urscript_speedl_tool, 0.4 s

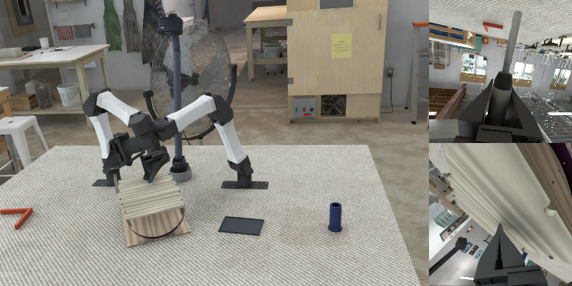R -312 724 1467, 18 68 -71, 30 65 70, 0. L -427 598 1354, -97 24 5, -6 -3 -100, 29. Camera 852, -3 37 93, 100 8 0

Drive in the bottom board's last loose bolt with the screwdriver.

speedl(in_tool([0.000, 0.000, 0.000, 0.00, 0.00, 0.00]), a=5) # right
rq_move(255) # right
speedl(in_tool([0.010, -0.079, 0.032, 0.49, 0.19, 0.12]), a=5) # left
rq_move(189) # left
